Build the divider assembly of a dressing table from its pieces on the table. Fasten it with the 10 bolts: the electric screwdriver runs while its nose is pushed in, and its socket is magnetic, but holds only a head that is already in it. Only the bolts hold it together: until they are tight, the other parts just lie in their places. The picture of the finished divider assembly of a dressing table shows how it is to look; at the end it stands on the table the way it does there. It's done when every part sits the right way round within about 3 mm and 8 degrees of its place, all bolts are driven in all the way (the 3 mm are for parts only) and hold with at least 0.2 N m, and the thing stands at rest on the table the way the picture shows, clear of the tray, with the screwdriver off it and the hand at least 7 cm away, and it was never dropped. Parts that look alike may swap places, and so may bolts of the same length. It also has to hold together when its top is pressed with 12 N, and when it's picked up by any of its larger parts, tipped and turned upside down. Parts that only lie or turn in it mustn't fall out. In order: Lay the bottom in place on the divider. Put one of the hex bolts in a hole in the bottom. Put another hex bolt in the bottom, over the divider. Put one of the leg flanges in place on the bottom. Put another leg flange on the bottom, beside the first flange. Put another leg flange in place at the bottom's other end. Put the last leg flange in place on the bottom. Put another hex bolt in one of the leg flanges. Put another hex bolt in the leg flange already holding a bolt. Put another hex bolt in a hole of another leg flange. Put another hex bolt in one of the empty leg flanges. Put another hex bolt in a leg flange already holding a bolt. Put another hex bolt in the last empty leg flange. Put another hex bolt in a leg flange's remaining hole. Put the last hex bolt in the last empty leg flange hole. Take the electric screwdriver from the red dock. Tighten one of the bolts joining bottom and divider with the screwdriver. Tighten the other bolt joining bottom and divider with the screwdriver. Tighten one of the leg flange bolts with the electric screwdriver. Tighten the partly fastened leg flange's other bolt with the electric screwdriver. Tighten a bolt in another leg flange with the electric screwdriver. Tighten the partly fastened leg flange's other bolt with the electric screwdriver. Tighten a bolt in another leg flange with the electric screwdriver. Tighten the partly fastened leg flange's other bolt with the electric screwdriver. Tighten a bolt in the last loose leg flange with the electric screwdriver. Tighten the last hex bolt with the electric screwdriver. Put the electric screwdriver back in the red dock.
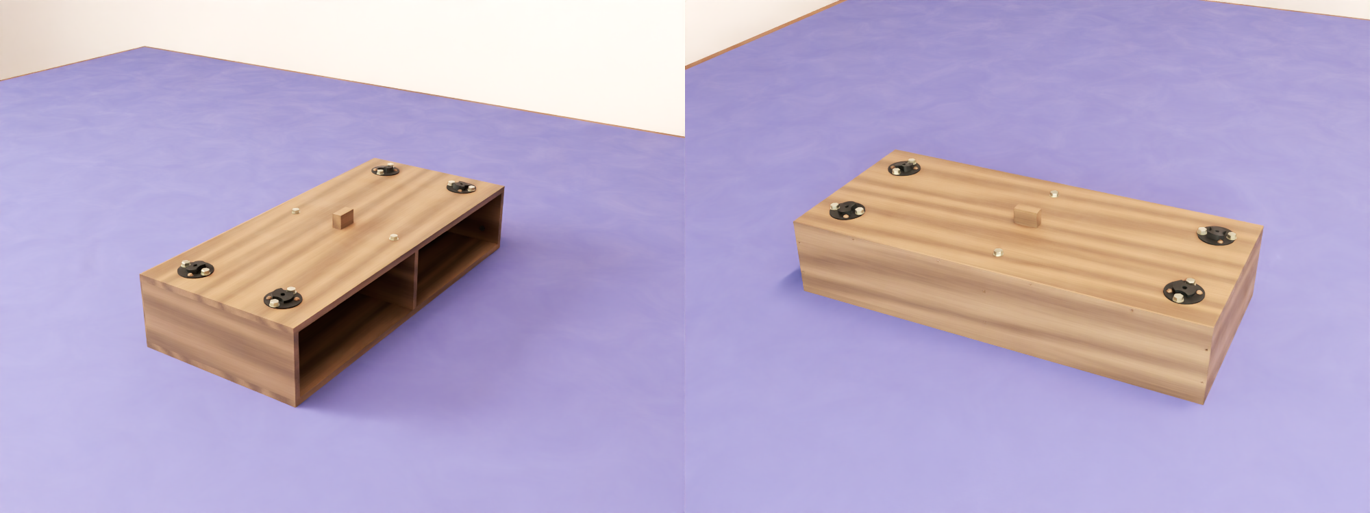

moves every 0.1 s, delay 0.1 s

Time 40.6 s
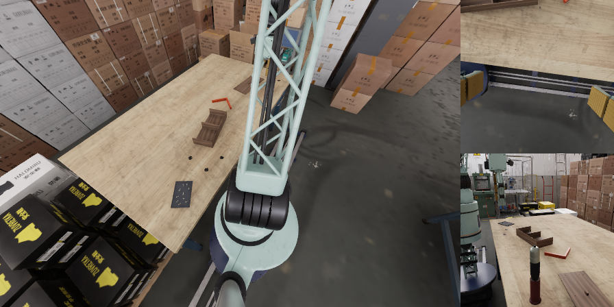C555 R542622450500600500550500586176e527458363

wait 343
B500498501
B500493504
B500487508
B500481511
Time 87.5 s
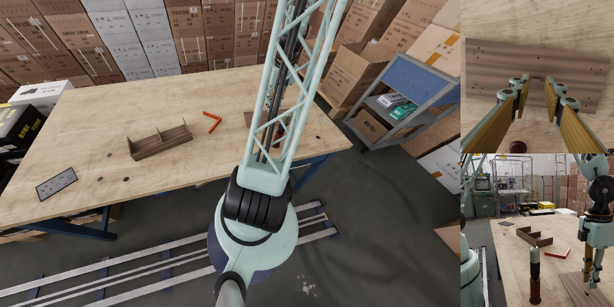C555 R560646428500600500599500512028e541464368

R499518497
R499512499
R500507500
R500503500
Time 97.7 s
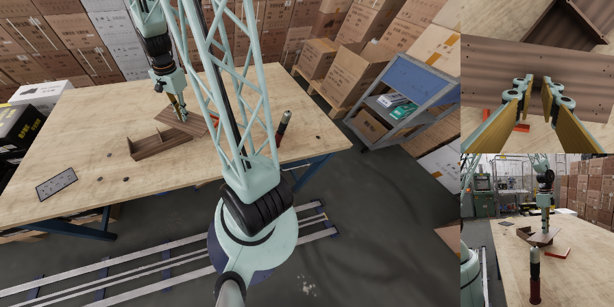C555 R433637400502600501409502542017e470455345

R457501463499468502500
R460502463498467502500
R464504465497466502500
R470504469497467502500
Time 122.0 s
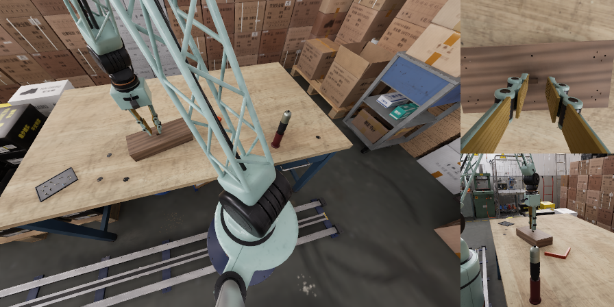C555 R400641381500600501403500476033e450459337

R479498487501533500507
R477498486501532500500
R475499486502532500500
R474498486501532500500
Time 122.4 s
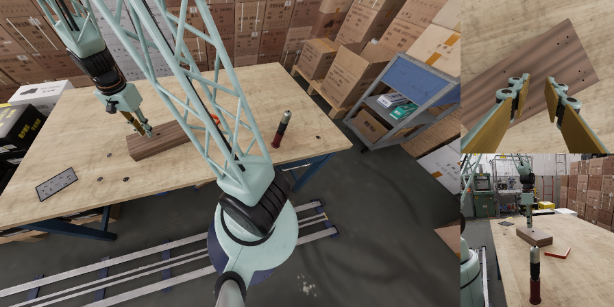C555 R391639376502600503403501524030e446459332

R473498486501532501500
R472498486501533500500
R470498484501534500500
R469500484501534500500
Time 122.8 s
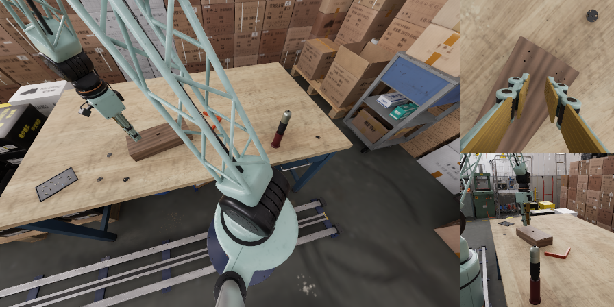C555 R381639371503600504422500562030e439461328

R468500483500535500500
R465500482500536500500
R465501482500537499500
R464502481500537499500
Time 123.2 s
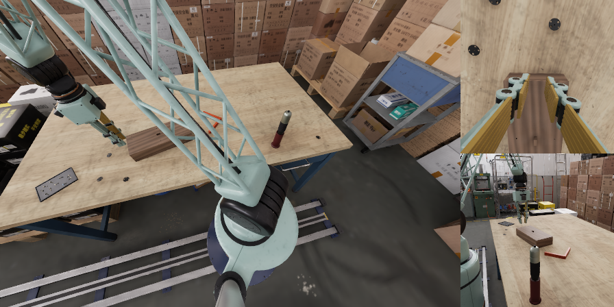C555 R366638362507600503470500595030e430465324

R463502482500537500500
R463501481499537500500
R463500480499537500500
R464501479499536500500
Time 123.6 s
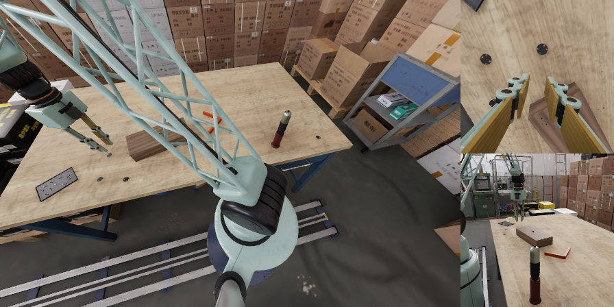C555 R352639355510600499518499598030e420471322

R463501478499537500500
R464503480498537500500
R464503481498537501500
R465502481498537501500
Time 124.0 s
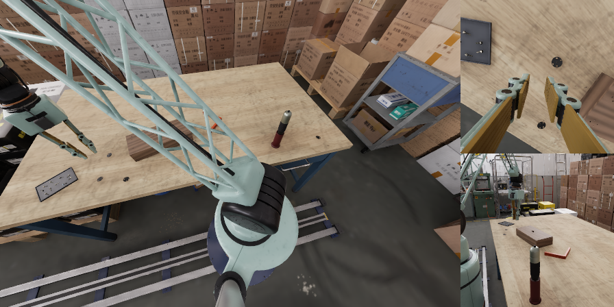C555 R335639345509599493571498570030e411478320

R464502482498537501500
R465502483498537502500
R466502482498537502500
R467502483498537502500
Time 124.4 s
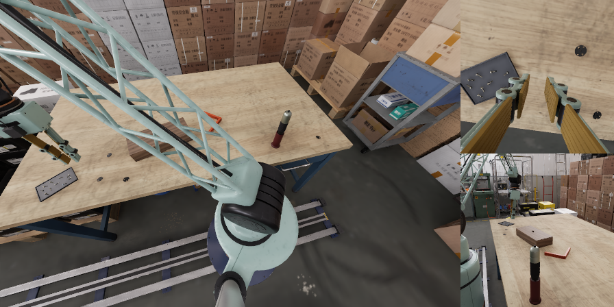C555 R320640337504599488597498522030e404483318

R468504483498537502500
R469504483498537503500
R469503484498537503500
R471504486498537503500
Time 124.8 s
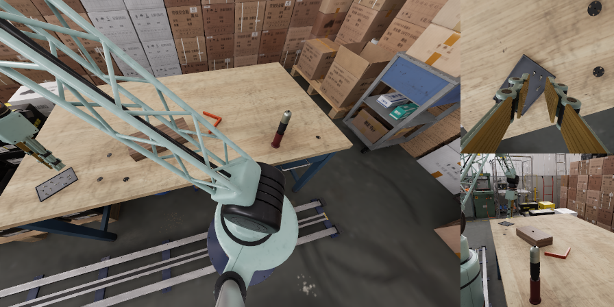C555 R308641330498599486597499475030e400487315

R475506488498536503500
R480507490499533503500
R485507494500529503500
R491506496500522503500
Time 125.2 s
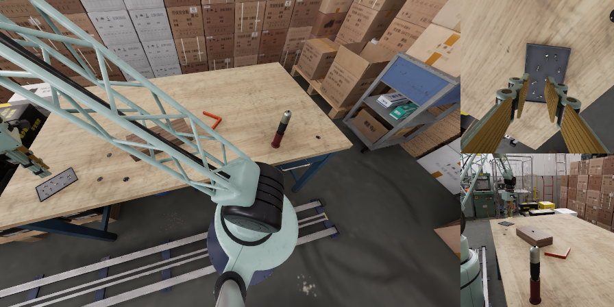C555 R296644325488599488567499426030e397489311

R496504498500515503500
R499503499500508502500
R500501500500503501500
hold
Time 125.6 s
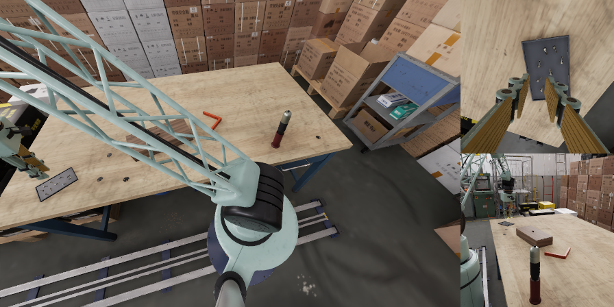C555 R294646324484598491552501414030e397488309

hold
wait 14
R500501500500500500481
R501504500
R501509501
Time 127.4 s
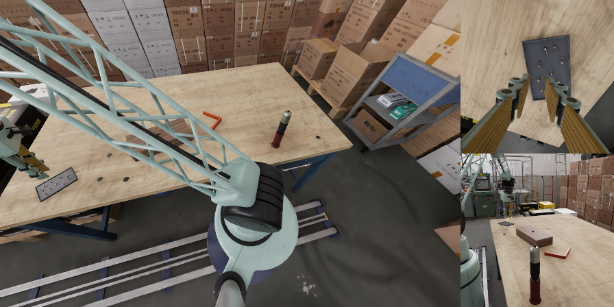C555 R294646324483598491552501414030e397488310

R501512501
R501514500
R500515499
R500515500
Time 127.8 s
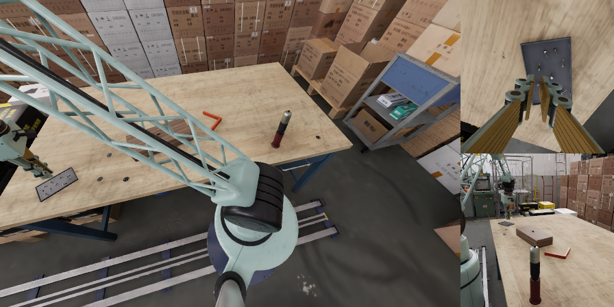C555 R294650324483598491552501414011e395490310

R501515500
R502513500
R501511500
R500508500
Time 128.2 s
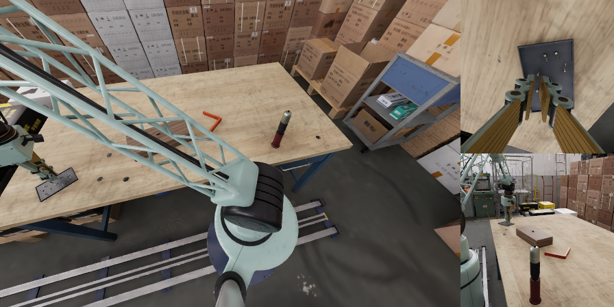C555 R295656324483598491552501414011e393493311

R500505500
R500504499
hold
R500501500
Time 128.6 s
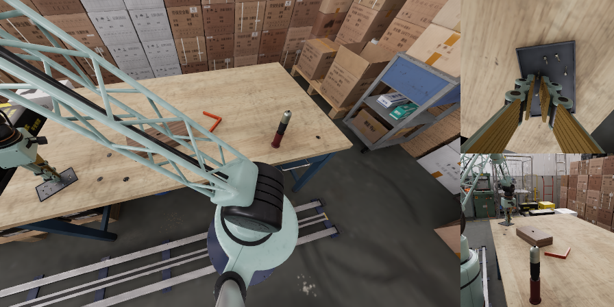C555 R295659324483598491552501414011e391494311

hold
hold
hold
hold
hold
R500502500
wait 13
R500502500500499500495
R500502500500499500495
R500502500500500500495
R500502500500500500493
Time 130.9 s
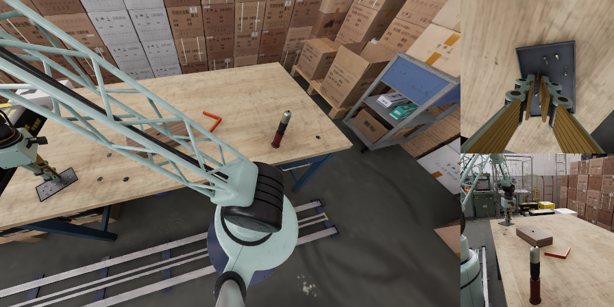C555 R295659324484598491552501415007e391494311

hold
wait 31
R500500500
R501493501501498500500
R503485502502494499500
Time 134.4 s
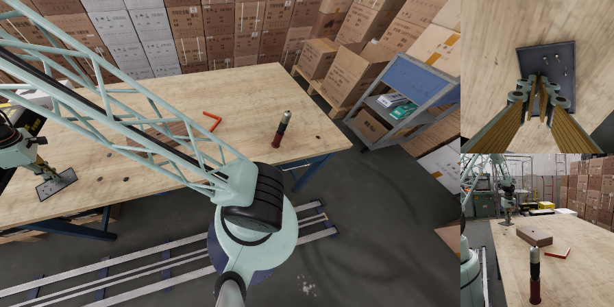C555 R295659324484598491552501415006e392494311

R510478504505483497500
R518478507508474495500
R528480511510468492500
R536483514511466489500
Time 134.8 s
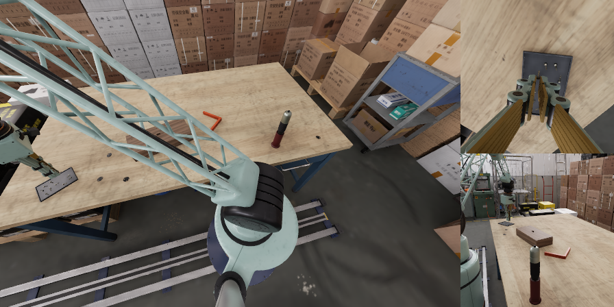C555 R299652325488599494570505429006e395490310

R541487516511466487500
R543488517511467485500
R546491518511467482500
R546494518510467480500
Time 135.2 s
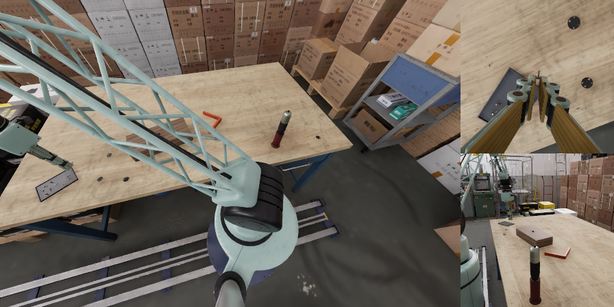C555 R315645331502600506596500471006e400484307

R547494518509468479500
R547494518509469478500
R547495519508470477500
R547496519507471475500
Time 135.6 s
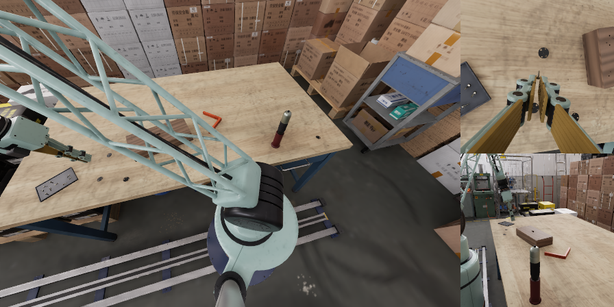C555 R338642340522594525594472522006e402481303

R547496519507471473500
R546496517506472473500
R546498516506473472500
R545499515505474470500
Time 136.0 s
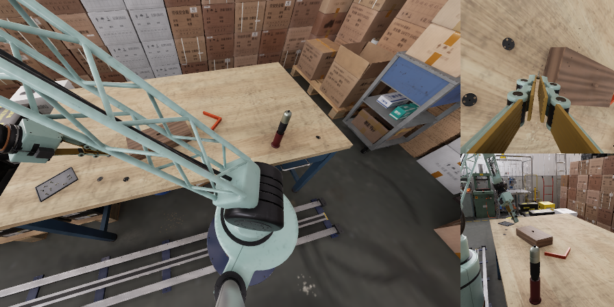C555 R355641347536583542567446550006e400482299

R543499515504475469500
R541499516504477469500
R539500516503478468500
R536501516503478467500
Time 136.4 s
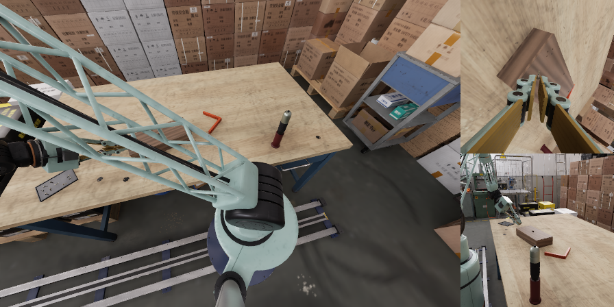C555 R375640354548561563512424564006e395487295

R533501518502479467500
R530500518502480467500
R530499515501482466500
R531499511501482466500
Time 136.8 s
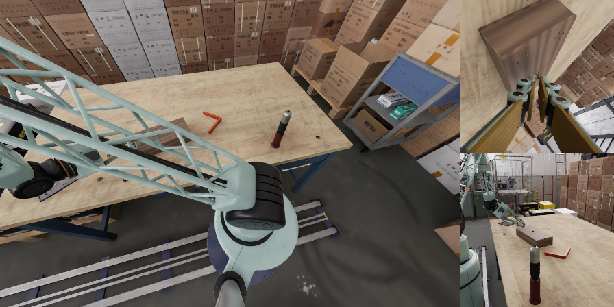C555 R388640362549537579458432559006e386497292

R531501508501483466500
R530503507501484465500
R526504507500485466500
R522504505500486468500
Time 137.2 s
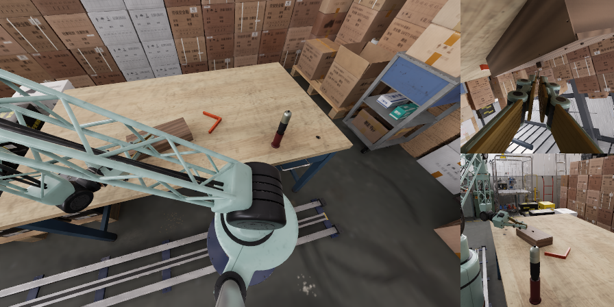C555 R401641365540515590418463543006e377509289

R516503502500489472500
R509504501500491478500
R505506501500495486500
R502508501500498493500
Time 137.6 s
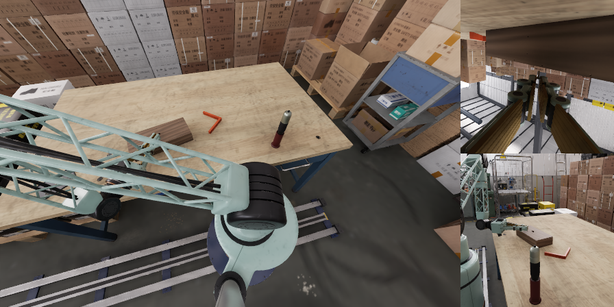C555 R406642366529503596404494529006e369523286

R500505500
hold
hold
hold
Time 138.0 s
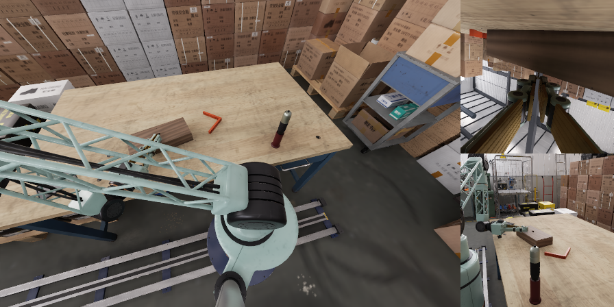C555 R407644366527501596404500527006e367527286

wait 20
R501500500
R502501500
R502501500
R501501500
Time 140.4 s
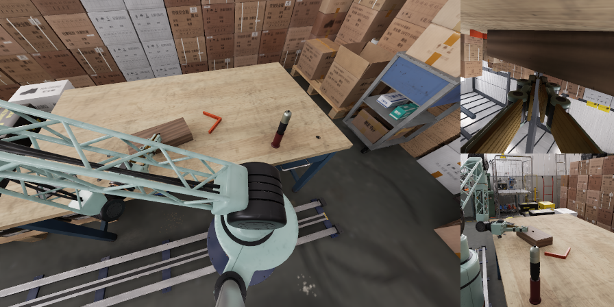C555 R407644366527501596404500527006e367527286

R501501499
R501502499
R500502500
hold
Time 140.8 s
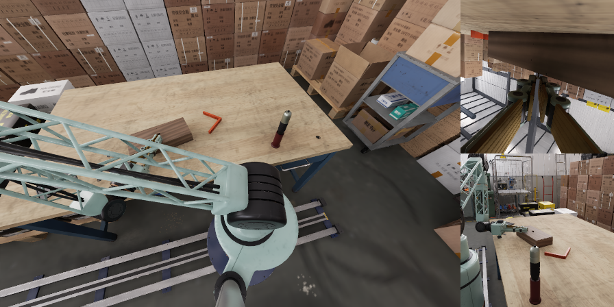C555 R408645366527501596404500527006e367528286

R500501500
R500502500
R500503500
hold
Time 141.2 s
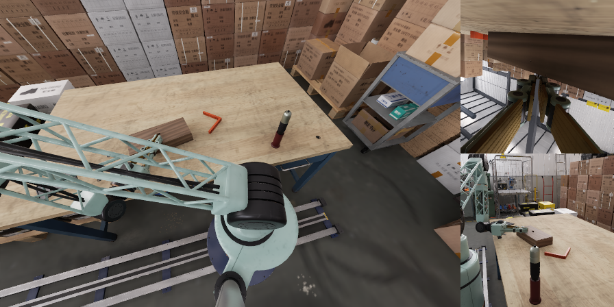C555 R407645366527501596404500527006e366529286

R500501499
hold
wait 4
R500500500500500500514
R500500500500500500505
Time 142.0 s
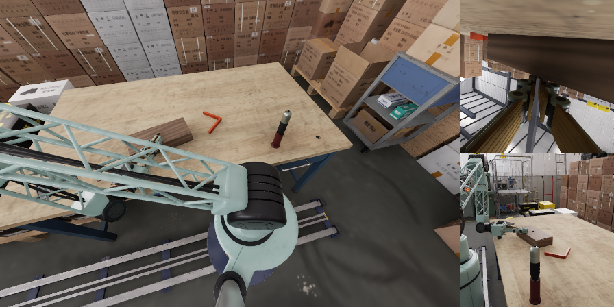C555 R408646366527501596404500527006e366529286

hold
hold
hold
hold
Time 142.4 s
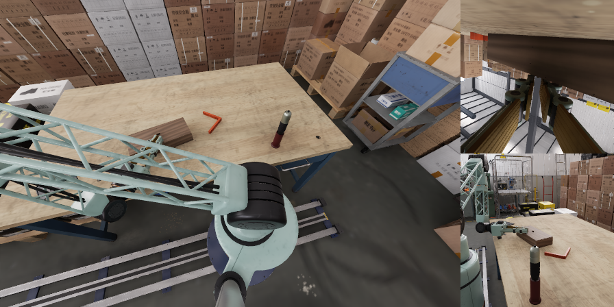C555 R408646366527501596404500527011e366529286

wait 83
R500497500
R500489499
R499484499500502504511
R495486498500507513500
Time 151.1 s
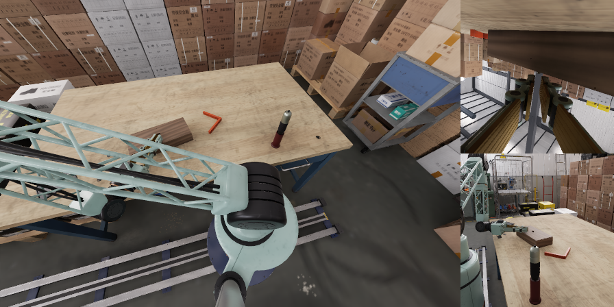C555 R408644366527501596404500527011e367527286

R488491498500513522500
R481494495500516528500
R475496493500517531500
R470497491500518533500
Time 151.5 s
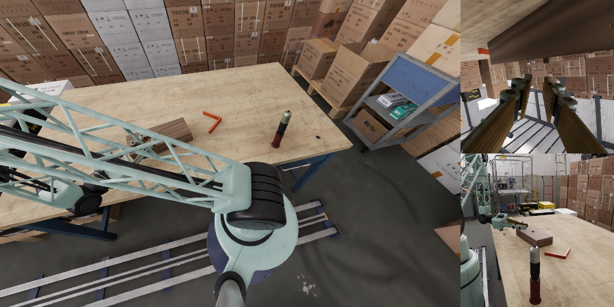C555 R402639365542513590416469544022e374513288

R466498490499518533500
R464499488499518532500
R465500485498518532500
R468501480497519531500
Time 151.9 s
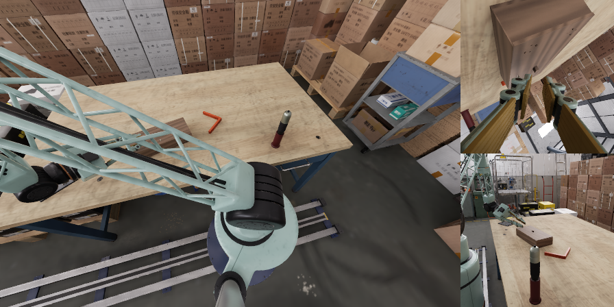C555 R388638360554536576454437563022e384500291

R468501476496520530500
R463502477496522530500
R459502479495523530500
R456502479495524529500
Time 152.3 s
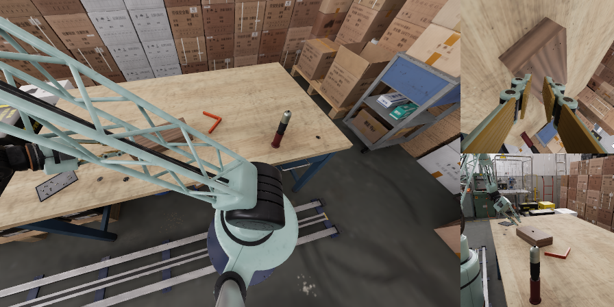C555 R375638351554559560497430571022e392490294

R454502478494525528500
R452503479493526527500
R452502480492526526500
R451504480492527524500
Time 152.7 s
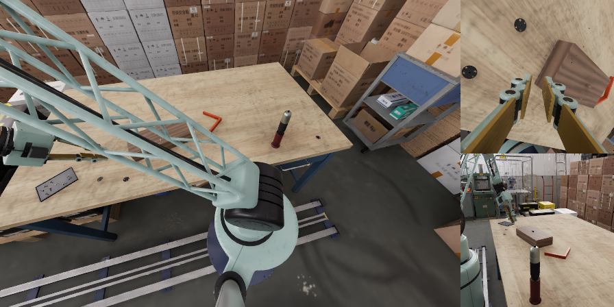C555 R354639341543583535554446564022e397485298

R451505479492528523500
R451507478491528521500
R452507477490529520500
R451508478489530519500
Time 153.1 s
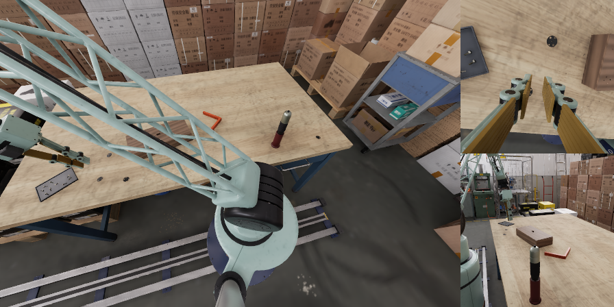C555 R336641333528595515585468543022e399484303

R452508479489530518500
R451509479488531516500
R452512479487532514500
R457514482487532512500
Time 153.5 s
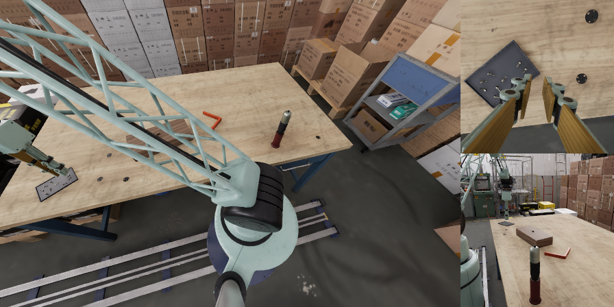C555 R312644322506600492600494497022e398486307

R464516484488531511500
R473516487489527508500
R483515491491521506500
R492512495493515504500
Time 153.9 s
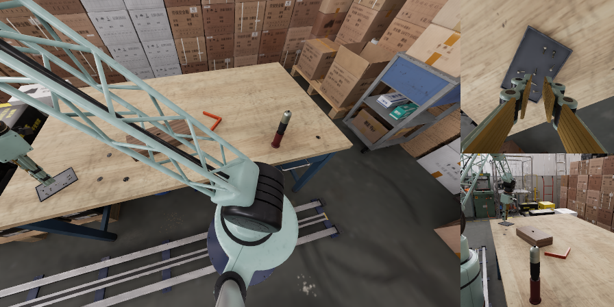C555 R298650316489597479591501458022e394491311

R497510498495509502500
hold
hold
R501500500500500501500
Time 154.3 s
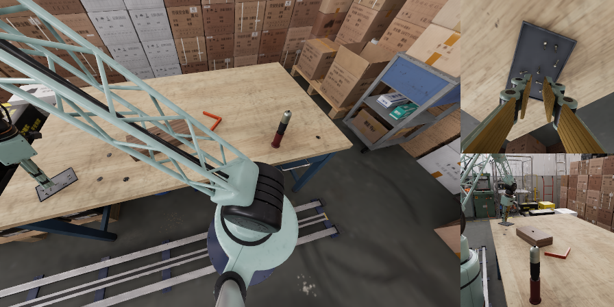C555 R297653316485596476585500448022e393493313

hold
hold
hold
hold
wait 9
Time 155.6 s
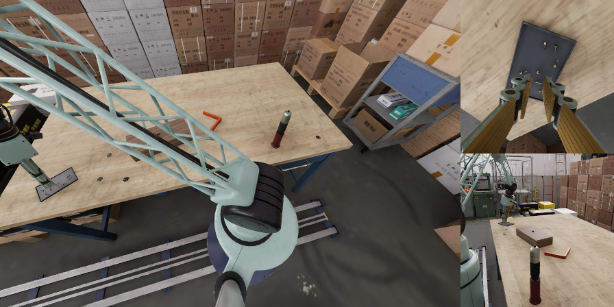C555 R297653316484596476585501448022e394493313

R500501500500500500489
R500505500500501500500
R500509499
R499511499500501500500
R499509499500501500500
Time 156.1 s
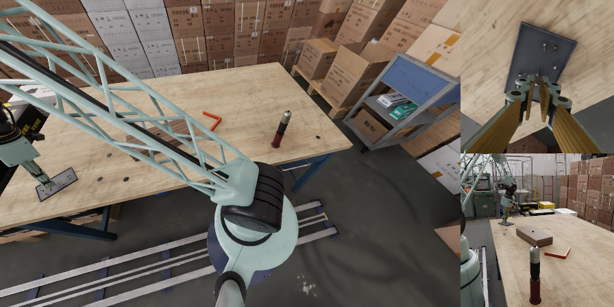C555 R297656315484596476585500447011e393494314

R499506500
R500504501
R500504501
R500504500
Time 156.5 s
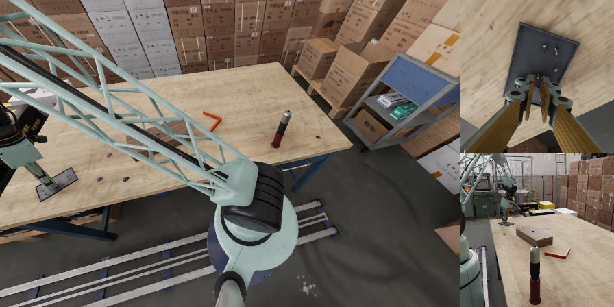C555 R297658316484596476584500446011e391495314

R500502499
hold
hold
hold
hold
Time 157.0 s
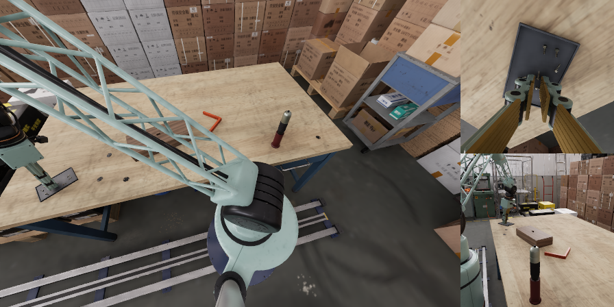C555 R297659315484596476584501446011e391496314

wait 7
R500502499500501500494
R500502499500501500494
R500502499500500500494
R500502500499500500493
hold
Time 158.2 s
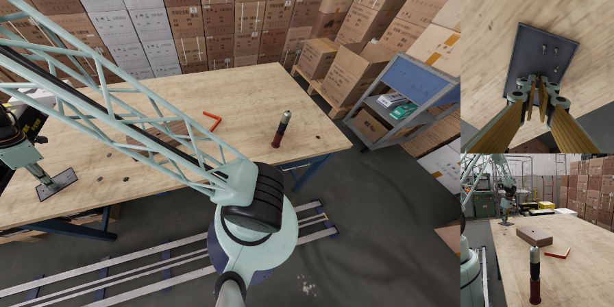C555 R297659315484596477584501446006e391495314

hold
hold
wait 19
R500500500500499500500
R501492500
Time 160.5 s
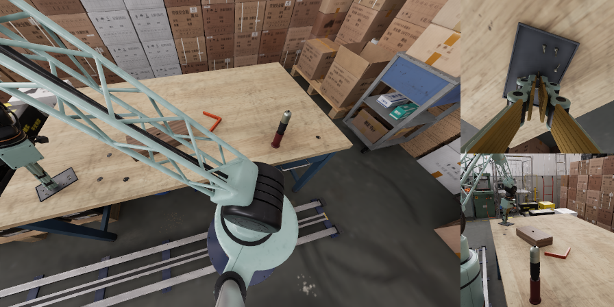C555 R297659315484596476584500445006e391496314

R504483502498498500500
R514475510495496499500
R525475519492494498500
R535478527489494497500
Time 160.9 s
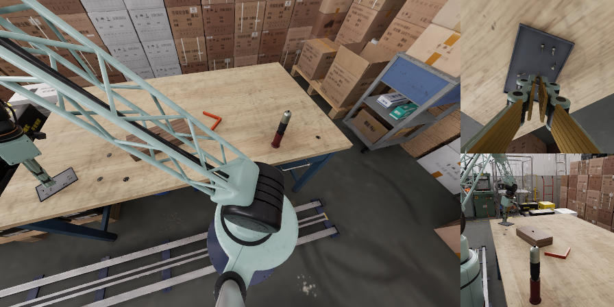C555 R299653317485595474585499448006e395492316

R539483531488495497500
R542487534487496496500
R543489534487496496500
R543493534487497497500
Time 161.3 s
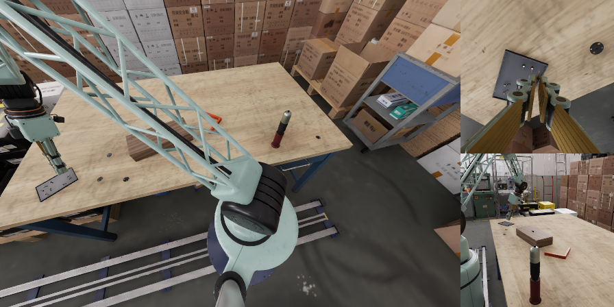C555 R315645329489591459588491454006e403489329

R543495534487498498500
R544496534487499499500
R544496533487499500500
R544496533486500500500
